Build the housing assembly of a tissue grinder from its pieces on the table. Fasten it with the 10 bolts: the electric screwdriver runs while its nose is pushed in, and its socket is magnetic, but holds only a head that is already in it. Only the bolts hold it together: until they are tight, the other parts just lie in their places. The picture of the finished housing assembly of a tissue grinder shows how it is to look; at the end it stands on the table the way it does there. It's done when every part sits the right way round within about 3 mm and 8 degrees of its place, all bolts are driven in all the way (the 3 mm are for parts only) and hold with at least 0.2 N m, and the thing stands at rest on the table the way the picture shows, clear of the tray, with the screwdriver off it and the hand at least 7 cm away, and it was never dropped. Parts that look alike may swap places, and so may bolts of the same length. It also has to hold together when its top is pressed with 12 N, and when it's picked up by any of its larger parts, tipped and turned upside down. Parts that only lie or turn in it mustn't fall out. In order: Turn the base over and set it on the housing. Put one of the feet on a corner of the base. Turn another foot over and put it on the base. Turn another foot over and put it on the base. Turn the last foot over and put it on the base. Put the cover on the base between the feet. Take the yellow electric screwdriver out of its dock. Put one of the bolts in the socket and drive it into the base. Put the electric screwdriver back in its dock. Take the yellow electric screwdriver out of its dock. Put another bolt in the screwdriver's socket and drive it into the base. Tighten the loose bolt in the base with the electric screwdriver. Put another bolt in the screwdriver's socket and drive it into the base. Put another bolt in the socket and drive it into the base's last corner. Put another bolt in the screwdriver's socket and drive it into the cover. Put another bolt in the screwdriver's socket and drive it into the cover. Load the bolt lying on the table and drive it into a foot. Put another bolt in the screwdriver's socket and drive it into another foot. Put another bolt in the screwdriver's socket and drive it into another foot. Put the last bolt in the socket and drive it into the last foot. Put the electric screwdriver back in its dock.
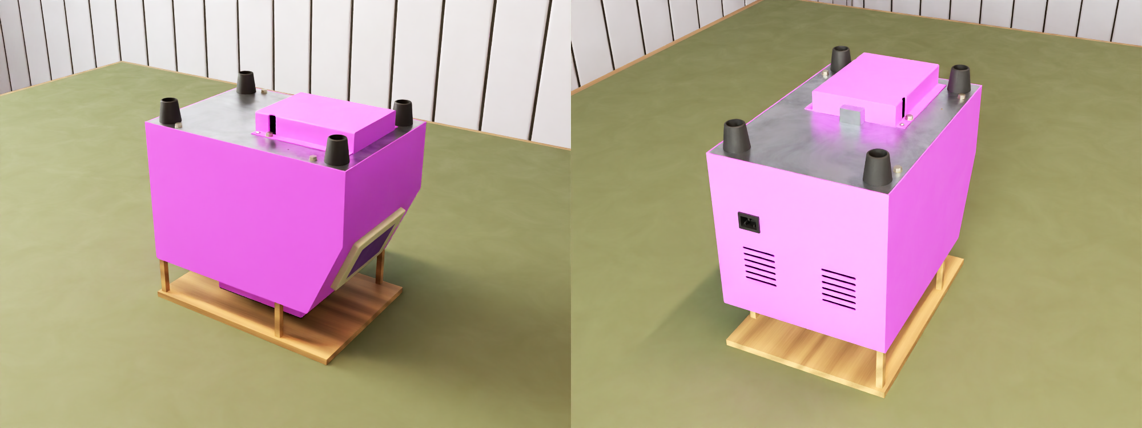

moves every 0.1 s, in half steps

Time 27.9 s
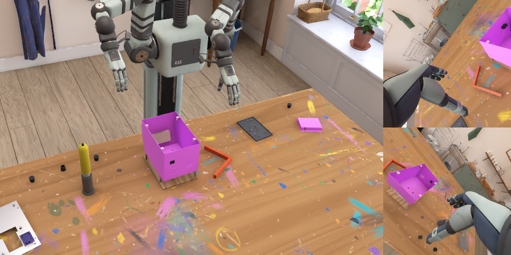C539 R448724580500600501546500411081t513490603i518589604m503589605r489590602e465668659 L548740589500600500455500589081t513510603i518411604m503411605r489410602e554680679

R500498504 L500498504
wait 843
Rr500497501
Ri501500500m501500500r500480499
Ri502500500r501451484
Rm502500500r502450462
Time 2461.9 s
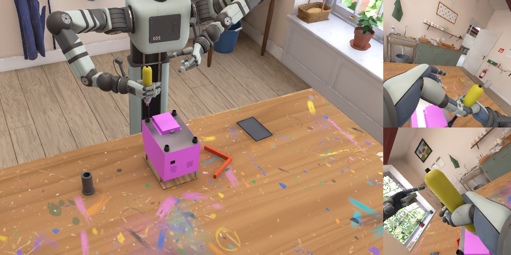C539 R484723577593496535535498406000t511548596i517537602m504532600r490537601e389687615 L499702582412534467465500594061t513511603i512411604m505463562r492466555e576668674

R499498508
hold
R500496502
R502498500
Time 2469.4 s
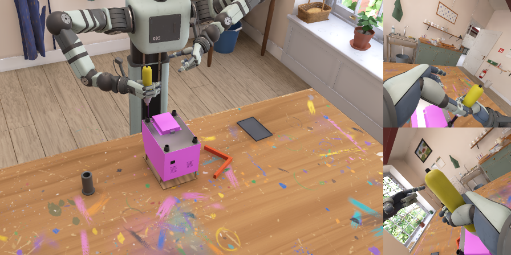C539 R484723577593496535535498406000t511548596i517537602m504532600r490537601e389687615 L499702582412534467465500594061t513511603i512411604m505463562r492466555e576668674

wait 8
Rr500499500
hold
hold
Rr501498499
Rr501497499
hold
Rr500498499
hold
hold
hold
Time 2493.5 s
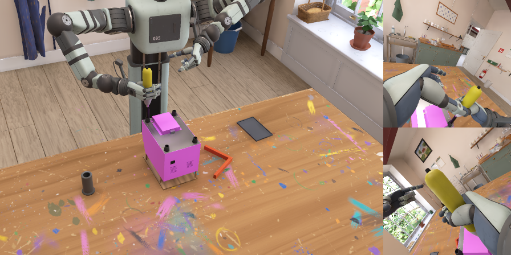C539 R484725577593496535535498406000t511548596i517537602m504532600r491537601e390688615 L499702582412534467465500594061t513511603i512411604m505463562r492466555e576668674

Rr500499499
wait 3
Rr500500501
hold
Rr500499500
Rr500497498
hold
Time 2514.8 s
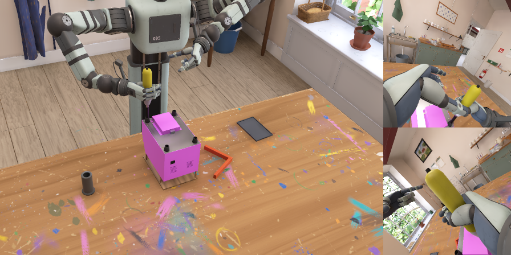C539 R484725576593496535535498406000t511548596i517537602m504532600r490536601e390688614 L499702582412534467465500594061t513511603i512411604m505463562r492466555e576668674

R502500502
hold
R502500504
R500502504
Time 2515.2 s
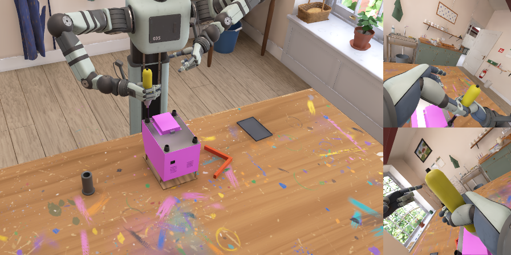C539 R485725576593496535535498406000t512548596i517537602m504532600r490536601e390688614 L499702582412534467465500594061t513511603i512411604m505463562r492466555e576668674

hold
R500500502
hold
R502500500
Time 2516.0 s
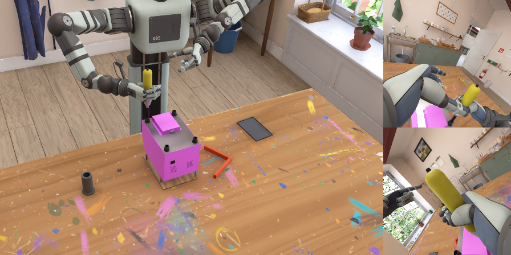C539 R485725576593497535535499406000t512548596i517537602m504532600r490536601e391688614 L499702582412534467465500594061t513511603i512411604m505463562r492466555e576668673

R499496506
R499496508
hold
R501498506
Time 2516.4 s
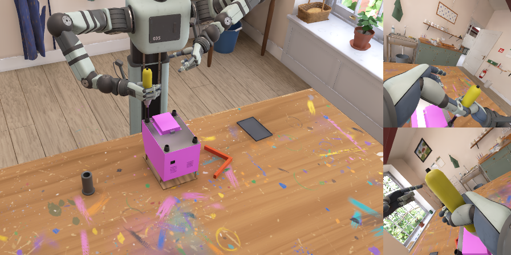C539 R484725577593496535535498406000t511548596i517537602m504532600r490536601e390688614 L499702582412534467465500594061t513511603i512411604m505463562r492466555e576668674

hold
R502498500
hold
R502498500
R502498498
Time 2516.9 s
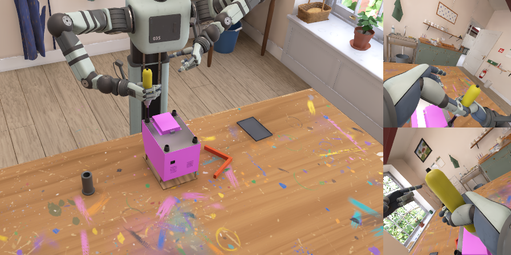C539 R485725576593496535535498406000t512548596i517537602m504532600r490536601e390688614 L499702582412534467465500594061t513511603i512411604m505463562r492466555e576668674

hold
R500498504
hold
R499498506
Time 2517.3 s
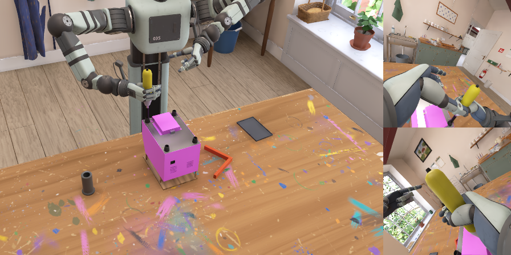C539 R485725576593496535535499406000t511548596i517537602m504532600r490536601e391688614 L499702582412534467465500594061t513511603i512411604m505463562r492466555e576668674

R499498508
R499498508
hold
hold
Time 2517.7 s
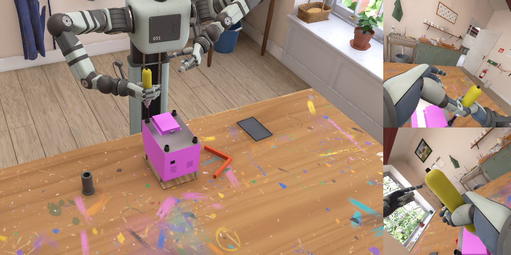C539 R484725576593496535535498407000t511548596i517536602m504532600r490536601e390688614 L499702582412534467465500594061t513511603i512411604m505463562r492466555e576668674

R502500502
R502498500
R502498500
R502498500
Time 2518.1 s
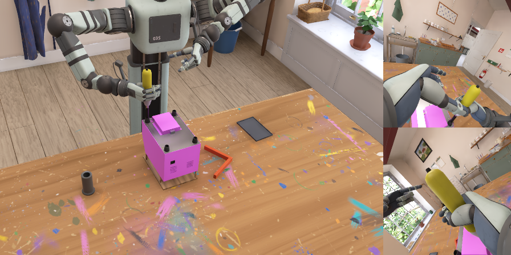C539 R484725576593496536536498407000t511548596i517537602m504532600r490536601e390688614 L499702582412534467465500594061t513511603i512411604m505463562r492466555e576668674

hold
R500498504
R501498506
hold
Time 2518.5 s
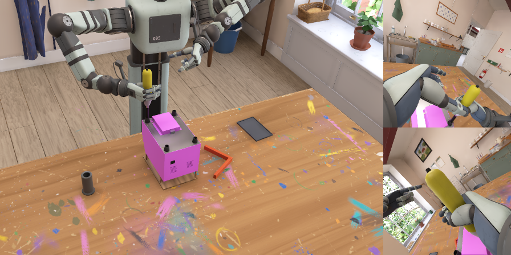C539 R485725576593497535535498406000t512548596i517536602m504532600r490536601e390688614 L499702582412534467465500594061t513511603i512411604m505463562r492466555e576668674

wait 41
Rr500498499
hold
hold
Rr501498499
hold
hold
hold
hold
hold
hold
hold
hold
hold
hold
hold
hold
hold
hold
hold
hold
hold
hold
hold
Rr500499499
hold
hold
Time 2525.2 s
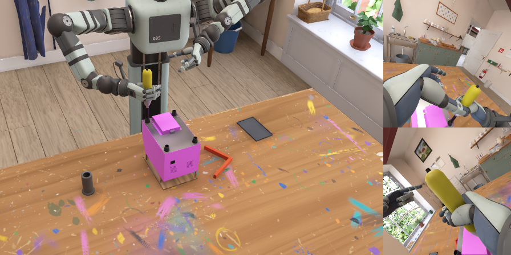C539 R485725576593497535535498407000t511548596i517537602m504532600r490536600e390688614 L499702582412534467465500594061t513511603i512411604m505463562r492466555e576668674

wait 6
Rr501499500
hold
Ri498485492
hold
hold
Ri498484491
hold
hold
hold
hold
hold
Ri498484490
Rr500499499
hold
Ri498486492
hold
hold
hold
Rr500500501
hold
Rr500499500
Rr500497498
hold
hold
Rr501499500
hold
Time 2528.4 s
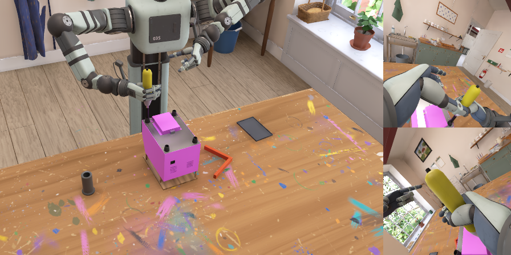C539 R485725576593497535535498406000t511548596i517536602m504532600r490537601e390688614 L499702582412534467465500594061t513511603i512411604m505463562r492466555e576668674

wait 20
Rt506515491
hold
hold
hold
hold
hold
hold
hold
hold
hold
hold
hold
hold
hold
hold
hold
hold
Lt500493502i500507502
R500500504 L498500502t500490502i500511502
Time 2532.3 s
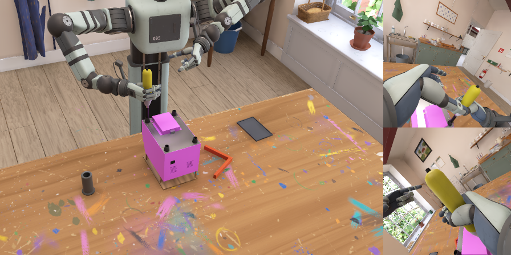C539 R485725576593497535535498406000t512548596i517536602m504532600r491537601e390688614 L499702582412534467465500594056t513507604i512415605m505463562r492466555e576668674

L492502499t500488501i500513501
R502504504 L485506496t500490500i500505500
R502506502500500502500 L481508494t500497500i500503500r500500499
R502506502 L479508492t500492500i501509500m500500497r500500498
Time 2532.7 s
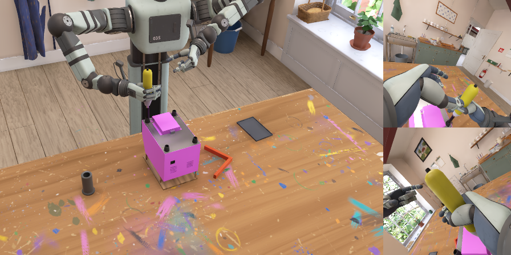C539 R485726576593497535535498407000t512548596i517536602m504532600r491537601e391688614 L495704580412534467465500594040t513497605i513425605m505463562r492466555e574669671

R502506502 L477508492t500490500i501513500r500500497
L475510495t500490500m500500497
L477510492t500502500i500495500m500500503r500500502
R500504502500500500500 L479508492i499492500
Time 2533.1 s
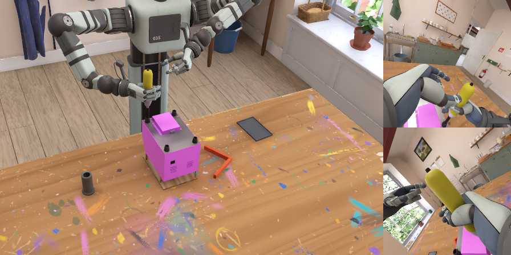C539 R485726576593498535535498407000t512548596i517536602m504532600r491537601e391688614 L490706578412534467465500594030t513490605i513431606m505463561r492466554e570669667

L477508494
L477508494
L477508492
L479508492
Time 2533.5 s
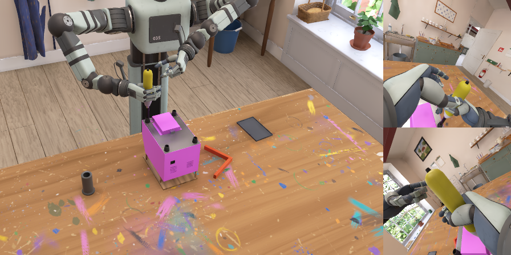C539 R485726576593498536536498407000t512548596i517536602m504532600r491537601e391688614 L485708576412534467465500594035t513493605i513427605m505463563r492466555e566670663

L481508496
L486506498
L492502499
L498500500
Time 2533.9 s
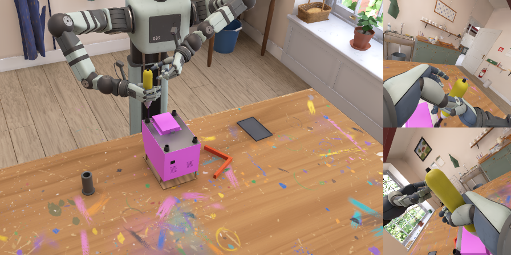C539 R485726576593498536536498407000t512548596i517536602m504532600r491537601e391688614 L482709575412534467465500594035t513493605i513427605m505463563r492466555e563670660

hold
hold
hold
hold
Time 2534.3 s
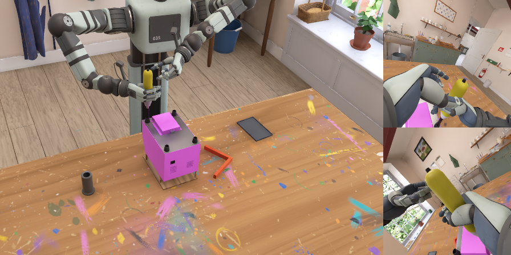C539 R485726576593498536536498407000t512548596i517536602m504532600r491537601e391688614 L482710575412534467465500594035t513493605i513427605m505463563r492466555e563670660

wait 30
Ri498486492
hold
hold
hold
hold
Lt500502500
L498500502t500498500i500503500
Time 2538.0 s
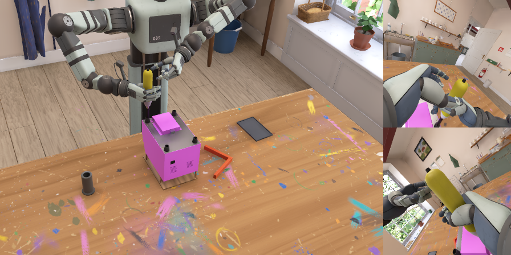C539 R485726576593498536536498407000t512548596i517536602m504532600r491537601e391688614 L482710575412534467465500594036t513494605i513427605m505463563r492466555e563670660

L494502501t500496500i500506500m500500499
L490504499t501482498i502518498m500500497r500500498
L483508496t502468492i503531492
L479508494t500503499i500495500m500500501r500500501
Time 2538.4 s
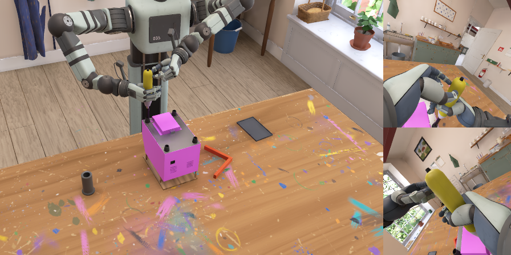C539 R485726576593498536536498407000t512548596i517536602m504532600r491537601e391688614 L479711574412534467465500594009t514477603i514447603m505463560r492466554e561671659

L479508494t499514501i499483502m500500502
R504500504500500500500 L479508496t499520502i499479502
L490504497t499509501i499492501
L496502500t500503500i500499500
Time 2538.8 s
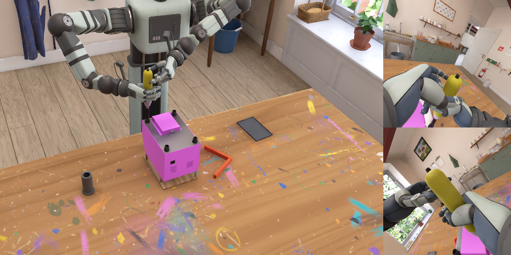C539 R485726576594498535535498406000t512548596i517536602m504532600r491537601e391688614 L475713572412534467465500594034t512492604i512428606m505463562r492466556e558672656

Li500502500
Lt500499500
Lt500498500
R500502502 Lt500494500i500504500
Li500505500
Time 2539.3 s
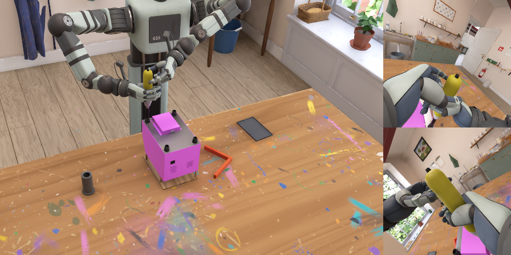C539 R485726576594498535535498406000t512548596i517536602m504532600r491537601e391688614 L475713572412534467465500594030t513490604i513431605m505463562r492466556e557672656

Lt500495500i500505500
Lt500499500i500501500
Lt501489498i501512498m500500499r500500498
Lt502477494i503524494m500500497
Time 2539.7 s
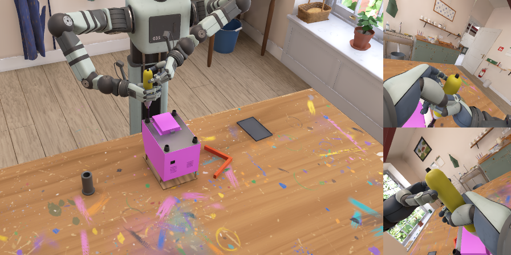C539 R485726576594498535535498406000t512548596i517536602m504532600r491537601e391688614 L475713573412534467465500594021t513484604i513437605m505463562r492466555e557672656

Lt503470491i504529490r500500497
Rr500498499 Lt500502501i500499500m500500501r500500501
Lt501488498i500514497m500500501r500500501
Lt501473491i501528490m500500499r500500498
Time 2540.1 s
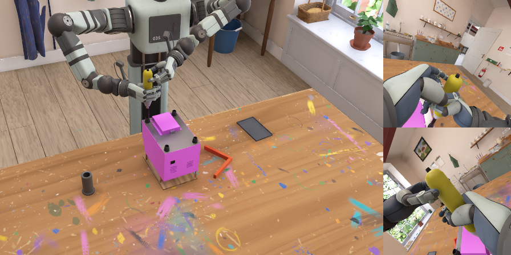C539 R485726576594498535535498406000t512548596i517536602m504532600r490537601e391688614 L475713573412534467465500594017t514481604i514439605m505463561r492466555e557672656

Lt503464484i504536483m500500497
hold
Lt504464483i505536482m500500497r500500498
Lt504464484r500500498
Li505537482m500500497r500500498
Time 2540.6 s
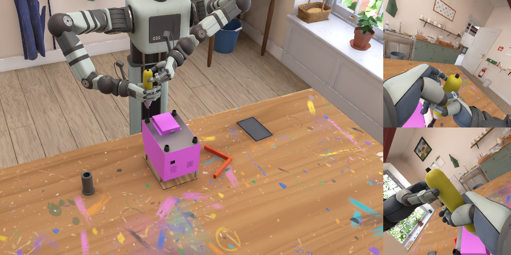C539 R485726576593498535535498406000t512548596i517536602m504532600r490537601e391688614 L475713573412534467465500594015t513480604i514440605m506463556r492466550e557672656

Lr500500498
Lt505464483m500500498r500499498
Lm500500498
Lm500499498r500499499
Lr500499499
hold
Lr500499499
hold
R500504502
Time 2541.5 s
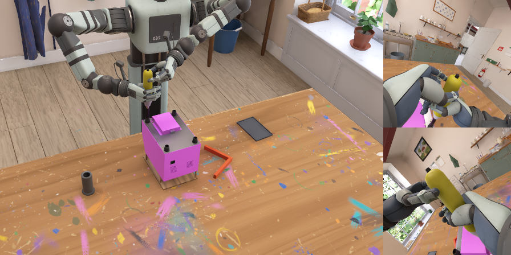C539 R485726576593498536536498407000t512548596i517536602m504532600r490537601e391688614 L475713573412534467465500594016t513479604i513440605m506462553r492464547e557672656

hold
R500506502 L502502502
hold
L502502502
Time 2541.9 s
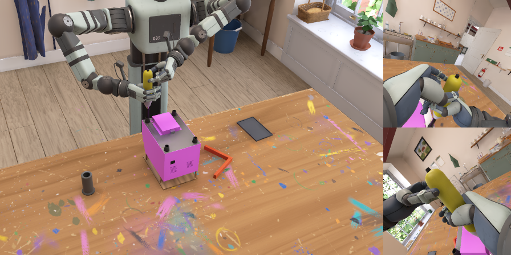C539 R485727576593498536536498407000t512548596i517536602m504532600r490537601e391688614 L475713573412533467465500594016t513480604i513440605m506462553r492464547e557672656

R500504502
R500506502
L500502502
Rr500499500
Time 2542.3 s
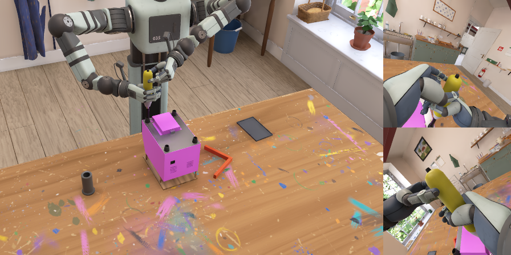C539 R485727576593498536536498407000t512548596i517536602m504532600r490537601e391689614 L475713572412533467465500594016t513480604i513440605m506462553r492464547e557673656

hold
R500504502
Rr501498499
R500504502r501497499 L502500502
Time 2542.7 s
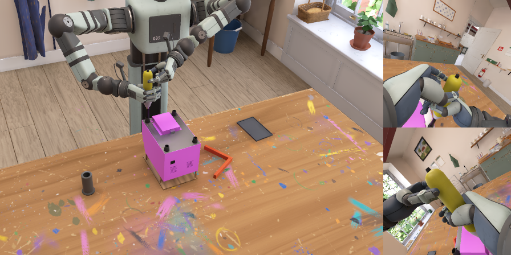C539 R485727576593498536536498407000t512548596i517536602m504532600r490537601e391689613 L475714572412534467465500594016t513480604i513440605m506462553r492464547e557673656

R500506502 L502502502
Rr500498499
hold
hold
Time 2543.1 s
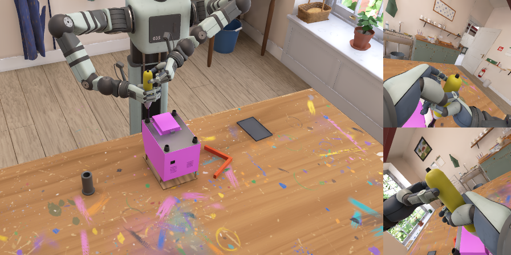C539 R485728576593498536536498407000t512548596i517536602m504532600r490537601e391689613 L475714572412533467465500594016t513480604i513440605m506462553r492464547e557673655

hold
R500506504 L500502504
hold
hold
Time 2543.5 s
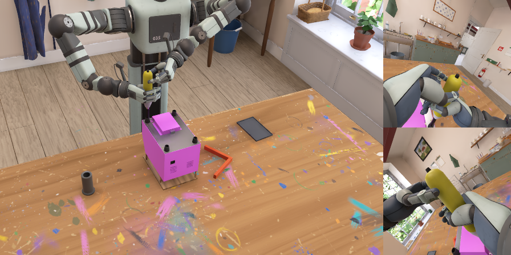C539 R485728576593498536536498407000t512548596i517536602m504532600r490537601e391689613 L475714573412533467465500594016t513480604i513440605m506462553r492464547e557673655

L502500502
hold
Li506536483
hold
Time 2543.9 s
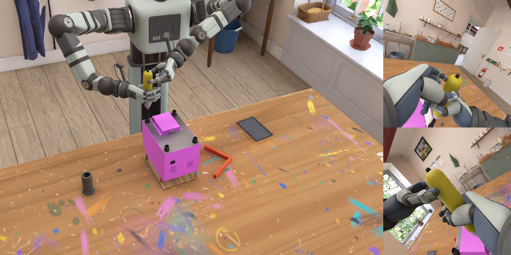C539 R485728576593498536536498407000t512548596i517536602m504532600r490537601e391689613 L475714573412534467465500594016t514480604i513440605m506462553r492464547e557673655

hold
hold
hold
hold
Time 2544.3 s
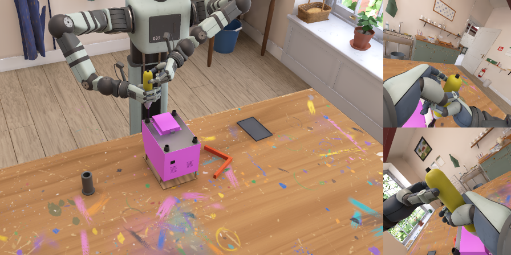C539 R485728576593498536536498407000t512548596i517536602m504532600r490537601e391689613 L475714573412534467465500594016t513480604i513440605m506462553r492464547e558673655

hold
hold
hold
Lt504464483
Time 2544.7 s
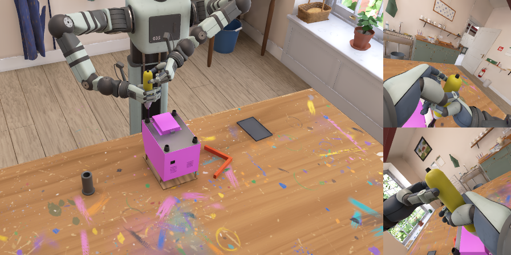C539 R485728576593498536536498407000t512548596i517536602m504532600r490537601e391689613 L475714573412534467465500594016t513480604i513440605m506462553r492464547e558673655

hold
hold
hold
L500498502
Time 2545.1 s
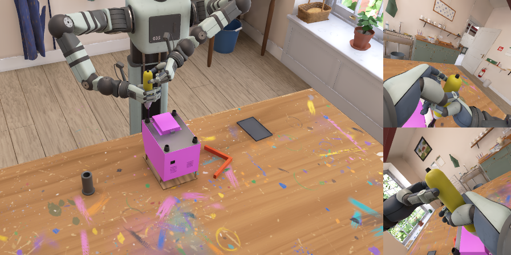C539 R485728576593498536536498407000t512548596i517536602m504532600r490537601e391689613 L475714573412533467465500594016t513480604i513440605m506462553r492464547e558673655

R500500502 L500496502
R500498502 L500494502
R500496502 L502494502t502478493i503522493
L502494502t500498500i500502500
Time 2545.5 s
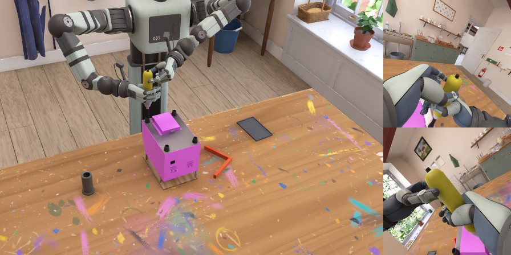C539 R485727576593498536536498407000t512548596i517536602m504532600r490537601e391689614 L475713573412534467465500594016t513480604i513440605m506462553r492464547e557672656

R500498502 Lt500501500i500499500
L500496502
Lt500500499
Li500499500
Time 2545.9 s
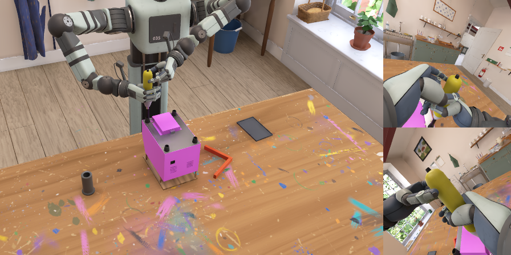C539 R485727576593498535535499407000t512548596i517536602m504532600r490537601e391688614 L475713572412534467465500594020t513483604i512438605m506462553r492464547e557672656

L507496505t500503500i500496500
L515492508t500509500i500491500m500501504r500501504
L530486513t500511500i500490500m500500505
L546480519t500508500m500500505r500501504
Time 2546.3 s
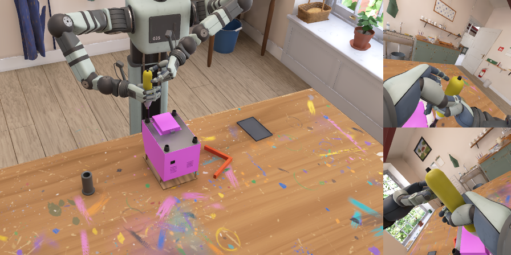C539 R485727576594498535535499406000t512548596i517536602m504532600r490537601e391688614 L478712573412534467465500593031t512490604i512430605m506463556r492465550e560671658

L561476526i500498500m500500505r500501504
L569474529i500501500m500501504r500501504
L567474527m500501503r500501503
L552478520t500499500
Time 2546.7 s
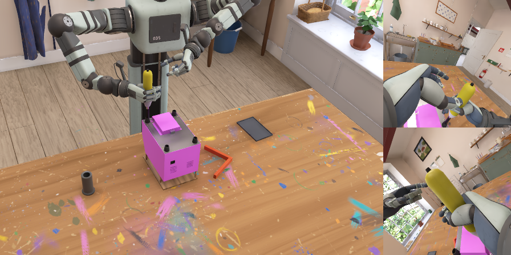C539 R485727576594498535535499406000t512548596i517536602m504532600r490537601e391688614 L492706579412533466464500593035t512494604i512428605m506464561r492466554e570669667

Rr501497499 L532486515r500500501
L513494509m500500501
L502498504
hold
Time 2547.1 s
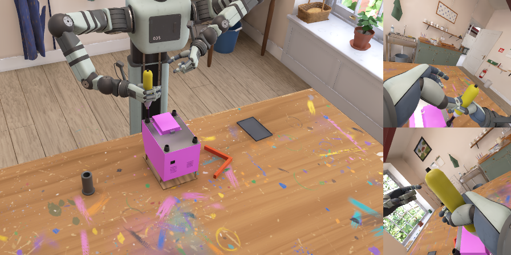C539 R485727576594498535535498406000t512548596i517536602m504532600r490537601e391689614 L496705580412534467465500594034t512493604i512428605m506464562r492466555e573668671

hold
hold
hold
hold
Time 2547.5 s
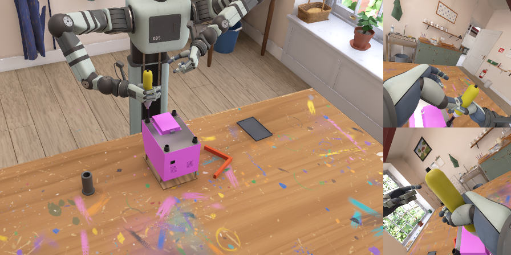C539 R485727576594498535535498406000t512548596i517536602m504532600r490537601e391689614 L496705580412534467465500594034t512493604i512428605m506464563r492466555e573668671

hold
hold
hold
hold
hold
hold
hold
hold
hold
hold
Rt505514492
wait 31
Rr500497498
